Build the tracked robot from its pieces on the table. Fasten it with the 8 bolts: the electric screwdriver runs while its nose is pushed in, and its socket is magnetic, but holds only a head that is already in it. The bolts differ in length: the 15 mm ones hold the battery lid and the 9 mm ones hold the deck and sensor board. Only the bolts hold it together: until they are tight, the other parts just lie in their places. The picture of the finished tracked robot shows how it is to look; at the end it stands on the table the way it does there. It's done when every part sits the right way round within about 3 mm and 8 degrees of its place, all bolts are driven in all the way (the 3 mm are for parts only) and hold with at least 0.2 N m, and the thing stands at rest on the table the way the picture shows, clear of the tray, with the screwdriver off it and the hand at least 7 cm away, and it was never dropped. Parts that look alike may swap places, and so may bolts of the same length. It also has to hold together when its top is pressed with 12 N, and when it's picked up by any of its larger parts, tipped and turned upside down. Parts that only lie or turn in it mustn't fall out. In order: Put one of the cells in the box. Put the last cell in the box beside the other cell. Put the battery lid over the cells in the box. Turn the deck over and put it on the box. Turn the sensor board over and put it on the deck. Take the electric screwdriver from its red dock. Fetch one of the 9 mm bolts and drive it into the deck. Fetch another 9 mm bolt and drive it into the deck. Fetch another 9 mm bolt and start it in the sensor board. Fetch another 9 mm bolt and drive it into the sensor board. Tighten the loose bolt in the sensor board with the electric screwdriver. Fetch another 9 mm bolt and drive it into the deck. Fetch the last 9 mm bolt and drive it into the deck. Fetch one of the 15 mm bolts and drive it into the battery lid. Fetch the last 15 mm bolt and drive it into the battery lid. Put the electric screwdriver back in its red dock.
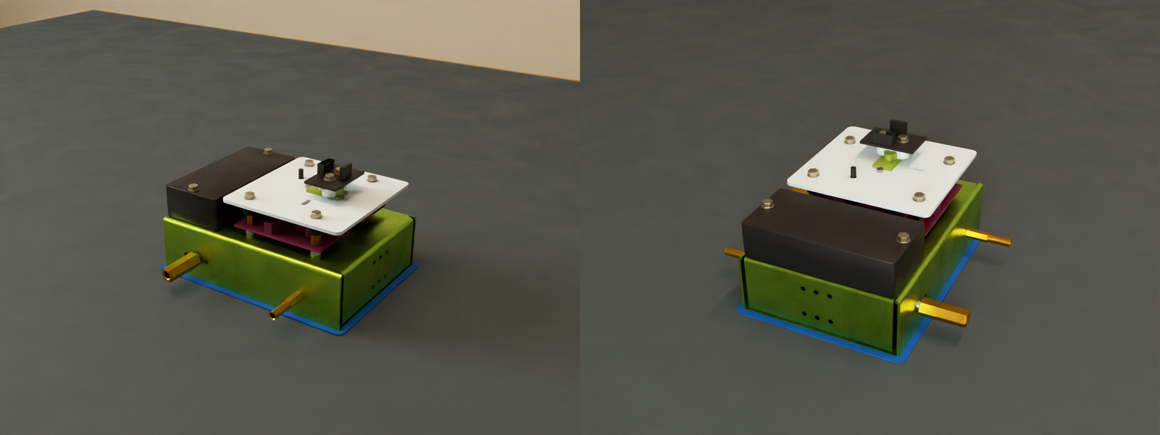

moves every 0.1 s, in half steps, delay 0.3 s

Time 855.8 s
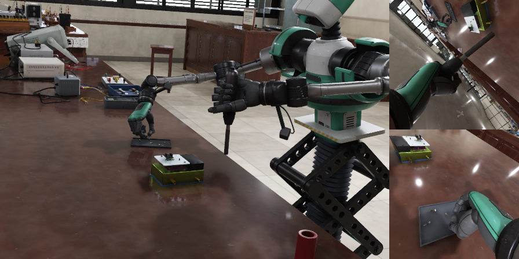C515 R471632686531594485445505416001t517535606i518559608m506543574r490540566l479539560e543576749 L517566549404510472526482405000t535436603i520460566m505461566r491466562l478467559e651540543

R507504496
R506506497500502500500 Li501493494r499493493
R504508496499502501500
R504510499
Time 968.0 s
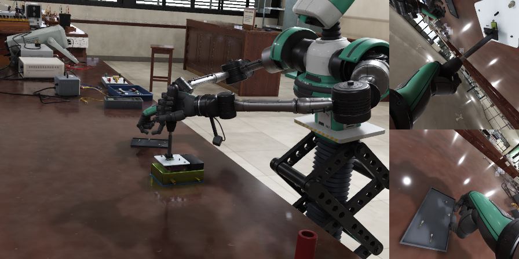C515 R472632696496600495400497507002t518535607i518559608m506544574r490541566l479539560e552575763 L479585592404510472526486404000t535436603i520460566m506462566r490466561l478467559e608559552

Li501494493
L500506500
Lm499493493
L500506500
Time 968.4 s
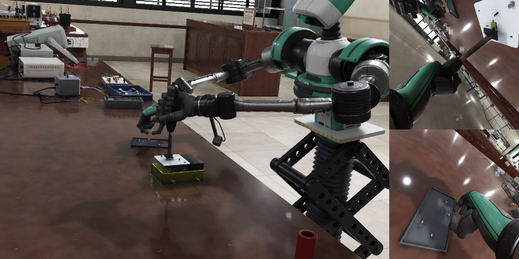C515 R472632696496600495400497507002t518535607i518559608m506544574r490541566l479539560e552575763 L479585592404511472526486404000t535436603i520460566m506462566r490466561l478467559e608559552

hold
L500506500
hold
L500506500r500492494
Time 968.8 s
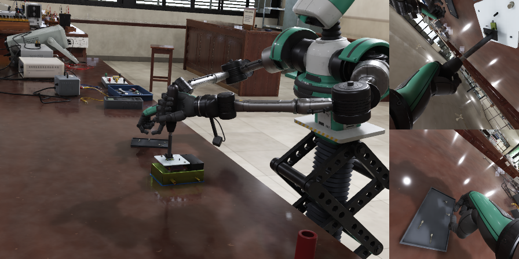C515 R472632696496600495400497507002t518535607i518559608m506544574r490541566l479539560e552575763 L479585592404511472526486404000t535436603i520460566m505462566r490466561l478467559e608559552

hold
L500508500
Lm500493493
L500506500r499493493
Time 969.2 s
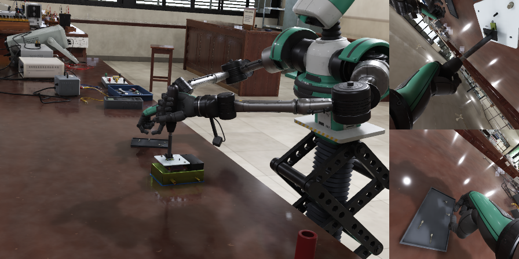C515 R472632696496600495400497507002t518535607i518559608m506544574r490541566l479539560e552575763 L479586592404511472526486404000t535436603i520460566m505462566r491465562l478467559e608559552

hold
hold
hold
L500508500
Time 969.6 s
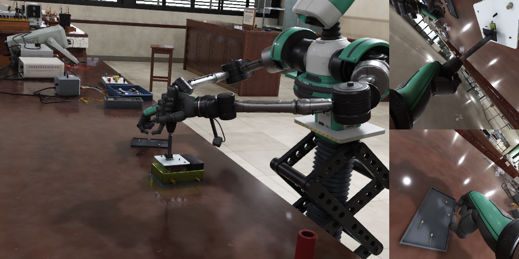C515 R472632696496600495400497507002t518535607i518559608m506544574r490541566l479539560e552575763 L479586592405511472526486405000t535436603i520461566m505462566r491466561l478467558e608559552

hold
L500506500
hold
hold
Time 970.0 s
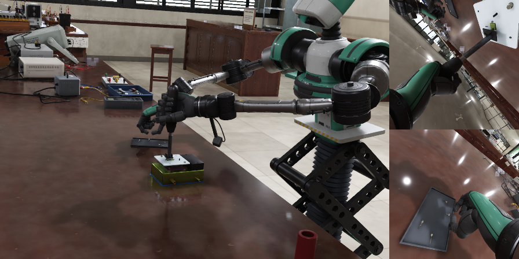C515 R472632696496600495400497507002t518535607i518559608m506544574r490541566l479539560e552575763 L479586592405511472526486404000t535436603i520461566m505462566r491466561l478467559e608559552

hold
hold
Li500494493
Lm501493493
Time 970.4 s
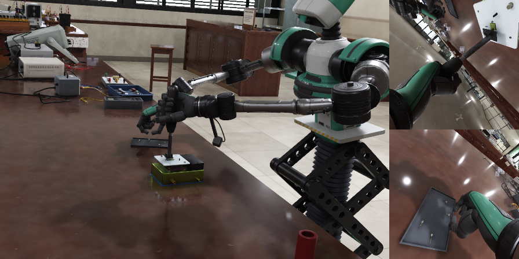C515 R472632696496600495400497507002t518535607i518559608m506544574r490541566l479539560e552575763 L479586592404511472526486404000t535436603i520461566m505462566r491466561l478467559e608559552

hold
L500500500
L499494501
L501488501
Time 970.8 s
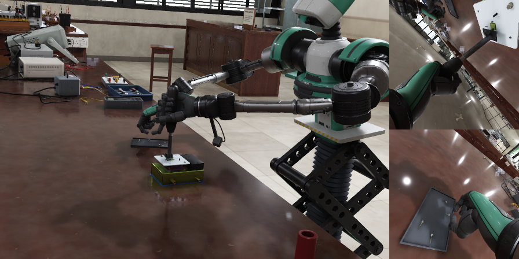C515 R472632696496600495400497507002t518535607i518559608m506544574r490541566l479539560e552575763 L479586592404511472526486404000t535436603i520460566m506462566r491466561l478467559e608559552

L501484501m500493493
L501478501
L503472503
L500482508m499493493
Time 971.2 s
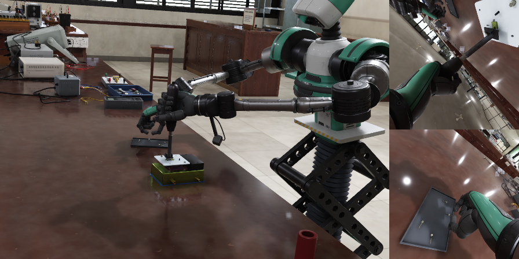C515 R472632696496600495400497507002t518535607i518559608m506544574r490541566l479539560e552575763 L479585592405511472526486405000t535436603i520460566m506462566r491466561l478467559e608558552

L495492515
L495498513
Ll500493490
hold
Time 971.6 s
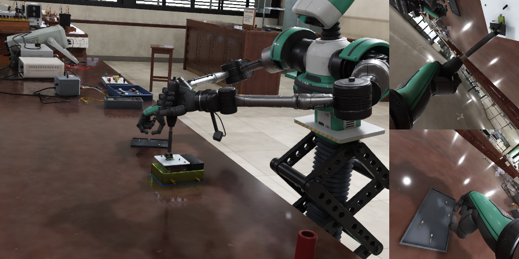C515 R472632696496600495400496507002t518535607i518559608m506544574r490541566l479539560e552575763 L479581592404509472526486405000t535436603i520460566m506462566r491466561l478467559e608556551

hold
L501498501
hold
hold
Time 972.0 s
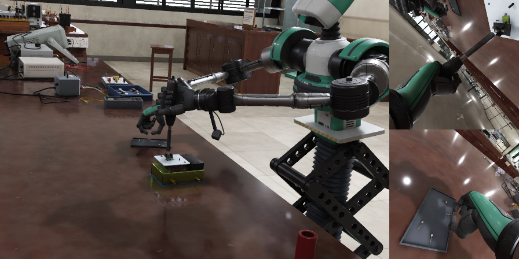C515 R472632696496600495400497507002t518535607i518559608m506544574r490541566l479539560e552575763 L478581594404509472526486405000t535436603i520460566m505462566r491466561l478467559e607556552

L501498501r499493493
hold
Li501494493
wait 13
Lm500492494
Li500494493
hold
hold
Lm500493493
hold
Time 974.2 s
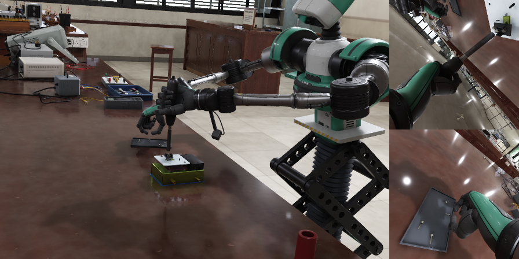C515 R472632696496600495400497507002t518535607i518559608m506544574r490541566l479539560e552575763 L478581594404509472526486405000t535436603i520460566m506462566r490466561l478467559e607556552

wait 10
Ll501493490
hold
Lm500493492
hold
Ll500493490
hold
hold
Lm499493493
hold
hold
hold
hold
hold
Ll500493491
hold
Lm500493493
hold
hold
Li501494492
hold
hold
hold
L500504500
L499508501
L499508501
L500506503
L501504501i500494493
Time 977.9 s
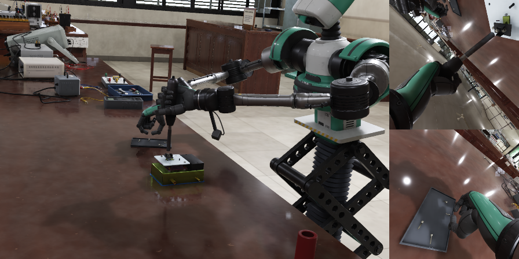C515 R472632696496600495400497507002t518535607i518559608m506544574r490541566l479539560e552575763 L478582594404509472526486405000t535436603i521461565m505462566r490466561l478467559e606557552

L501504501
L501502501
L501498501
hold
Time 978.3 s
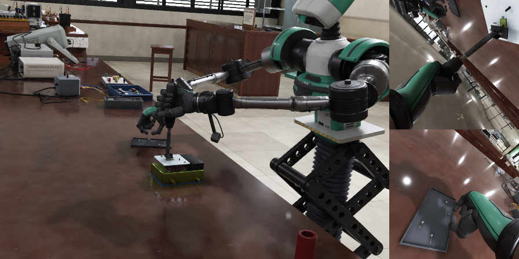C515 R472632696496600495400497507002t518535607i518559608m506544574r490541566l479539560e552575763 L478583594404509472526486405000t535436603i520461566m505462566r490466561l478467559e606559553

hold
hold
hold
hold
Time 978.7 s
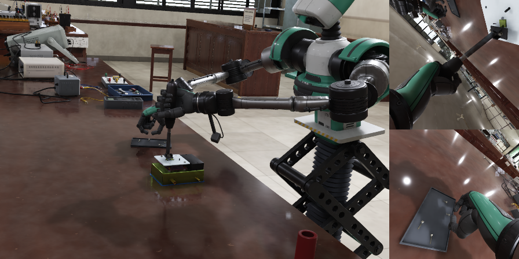C515 R472632696496600495400497507002t518535607i518559608m506544574r490541566l479539560e552575763 L478583595404509472526486405000t535436603i520461566m505462566r490466561l478467559e606558553

Lm500492494
hold
hold
hold
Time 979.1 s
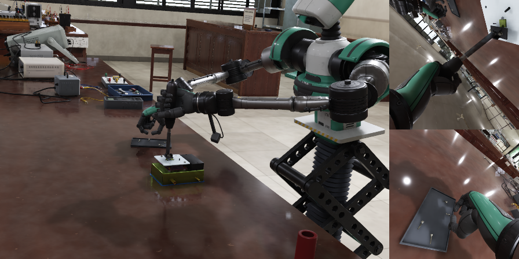C515 R472632696496600495400497507002t518535607i518559608m506544574r490541566l479539560e552575763 L478583595404509472526486405000t535436603i520461566m505462566r490466561l478467559e606558553

hold
Lm500493493
hold
hold
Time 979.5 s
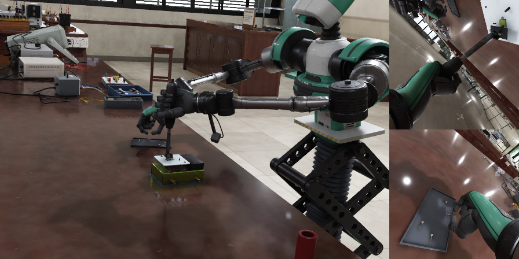C515 R472632696496600495400497507002t518535607i518559608m506544574r490541566l479539560e552575763 L478583595404509472526486405000t535436603i520460566m505462566r490466561l478467559e606558553

hold
hold
hold
hold
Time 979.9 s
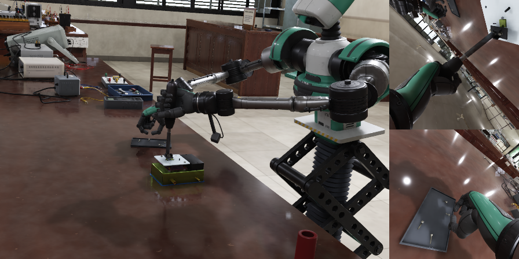C515 R472632696496600495400497507002t518535607i518559608m506544574r490541566l479539560e552575763 L478583595404509472526486405000t535436603i520460566m506462566r490466561l478467559e606558553

hold
hold
hold
hold
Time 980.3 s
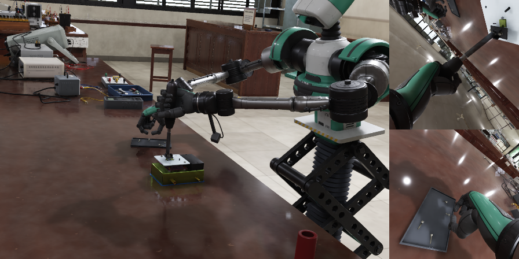C515 R472632696496600495400497507002t518535607i518559608m506544574r490541566l479539560e552575763 L478583595404509472526486405000t535436603i520460566m506462566r490466561l478467559e606558553

hold
hold
Li501494493
hold
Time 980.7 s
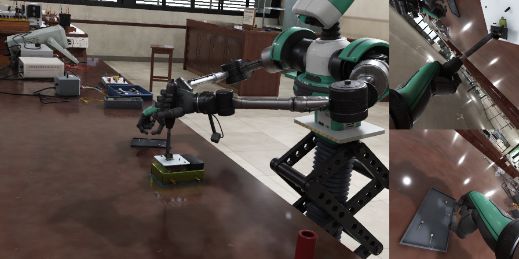C515 R472632696496600495400497507002t518535607i518559608m506544574r490541566l479539560e552575763 L478583595404509472526486405000t535436603i520460566m506462566r490466561l478467559e606558553

hold
Lm500493492
hold
hold
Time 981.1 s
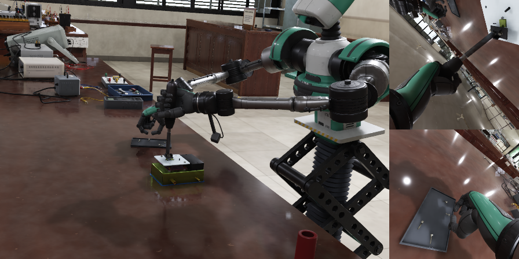C515 R472632696496600495400497507002t518535607i518559608m506544574r490541566l479539560e552575763 L478583595404509472526486405000t535436603i521460566m506462566r490466561l478467559e606558553

hold
hold
hold
Li500494493
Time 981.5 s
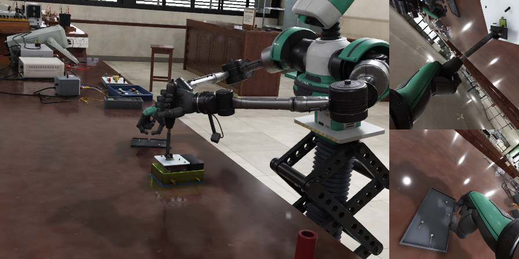C515 R472632696496600495400497507002t518535607i518559608m506544574r490541566l479539560e552575763 L478583595404509472526486405000t535436603i521460566m506462566r490466561l478467559e606558553

hold
Lm499493493
hold
hold
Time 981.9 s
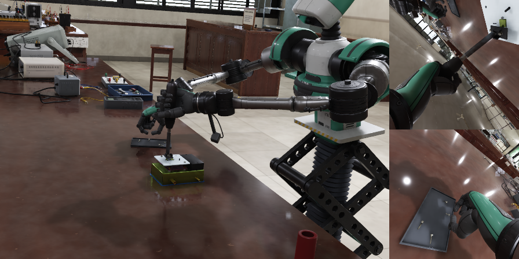C515 R472632696496600495400497507002t518535607i518559608m506544574r490541566l479539560e552575763 L478583595404509472526486405000t535436603i520460566m506462566r490466561l478467559e606558553

L501500499
hold
L503502497
hold
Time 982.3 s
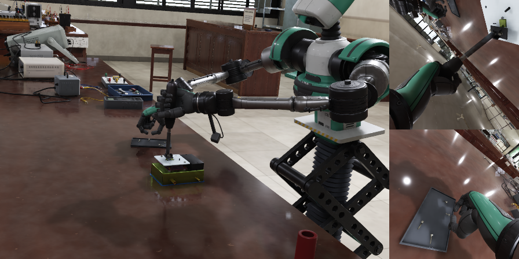C515 R472632696496600495400497507002t518535607i518559608m506544574r490541566l479539560e552575763 L478583595404509472526486405000t535436603i520460566m505462566r490466561l478467559e606559553

L501500501
Lm500493493
L501500504
L500500503
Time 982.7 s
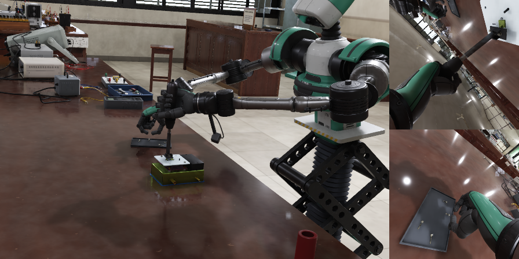C515 R472632696496600495400497507002t518535607i518559608m506544574r490541566l479539560e552575763 L478583594404510472526486404000t535436603i520460566m505462566r490466561l478467559e606559552

L498500504
L499500501
L499498501
L499498499
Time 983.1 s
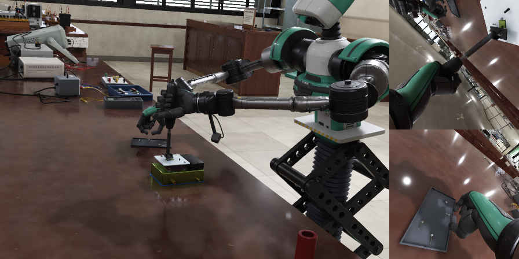C515 R472632696496600495400497507002t518535607i518559608m506544574r490541566l479539560e552575763 L478584595404510472526486405000t535436603i520460566m505462566r490466561l478467559e606558553

hold
L500498497
hold
L501496499
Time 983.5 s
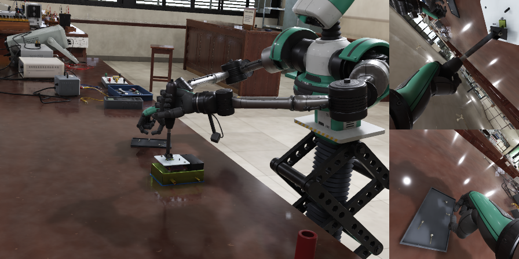C515 R472632696496600495400497507002t518535607i518559608m506544574r490541566l479539560e552575763 L478584595404510472526486404000t535436603i520460566m505462566r490466561l478467559e606558553

hold
L501498501m500492493
hold
hold
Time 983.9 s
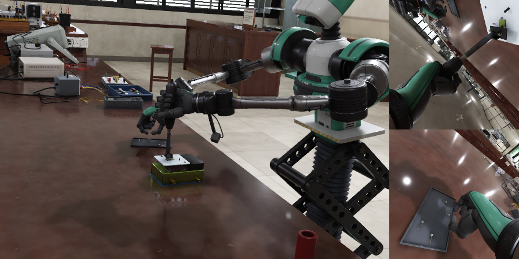C515 R472632696496600495400497507002t518535607i518559608m506544574r490541566l479539560e552575763 L478583594404510472526486404000t535436603i520460566m505462566r490466561l478467559e606558553

hold
hold
hold
hold
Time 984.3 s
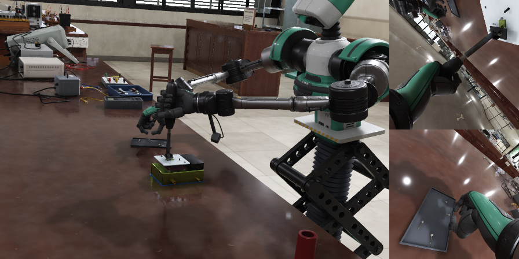C515 R472632696496600495400497507002t518535607i518559608m506544574r490541566l479539560e552575763 L478584594404510472526486405000t535436603i520460566m505462566r490466561l478467559e606558553

hold
hold
hold
hold
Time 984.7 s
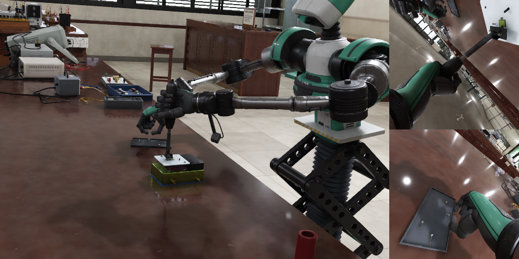C515 R472632696496600495400497507002t518535607i518559608m506544574r490541566l479539560e552575763 L478584594404510472526486405000t535436603i520460566m505462566r490466561l478467559e606558553

hold
hold
hold
Lr500493493
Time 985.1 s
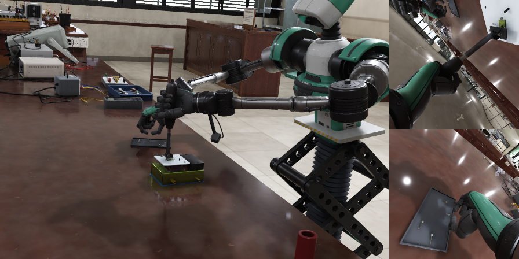C515 R472632696496600495400497507002t518535607i518559608m506544574r490541566l479539560e552575763 L478584594404510472526486405000t535436603i520460566m505462566r490466561l478467559e606558553

Li501494493
hold
hold
hold
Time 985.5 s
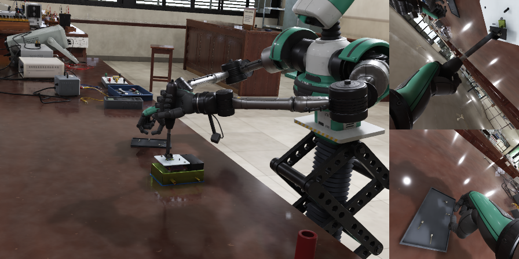C515 R472632696496600495400497507002t518535607i518559608m506544574r490541566l479539560e552575763 L478584594404510472526486405000t535436603i520460566m505462566r491466561l478467559e606558553

hold
hold
hold
hold
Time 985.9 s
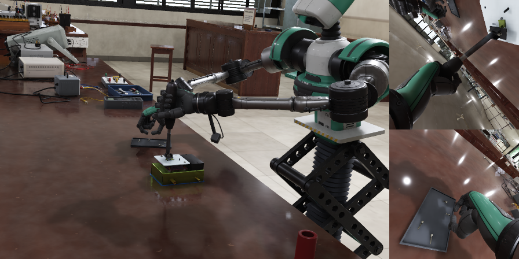C515 R472632696496600495400497507002t518535607i518559608m506544574r490541566l479539560e552575763 L478584594404510472526486405000t535436603i521460566m506462566r491466561l478467559e606558553

hold
Lr499493492
Li500494493
hold
Lr499493493
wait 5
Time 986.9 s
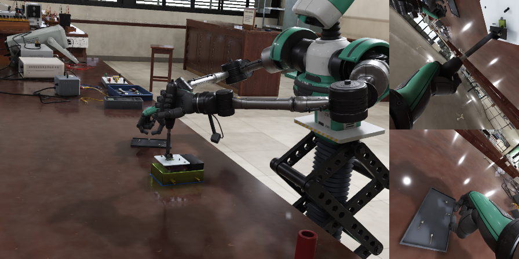C515 R472632696496600495400497507002t518535607i518559608m506544574r490541566l479539560e552575763 L478584594404509472526486405000t535436603i520460566m506462566r491466561l478467559e606558553

hold
hold
hold
L500500500
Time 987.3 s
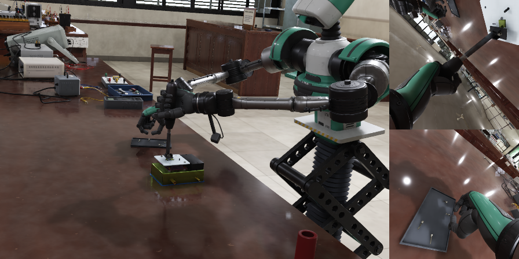C515 R472632696496600495400497507002t518535607i518559608m506544574r490541566l479539560e552575763 L478584594404509472526486405000t535436603i520460566m506462566r491466561l478467559e606558553

L500506500
L500510500
L500512500r499493493
L499512501
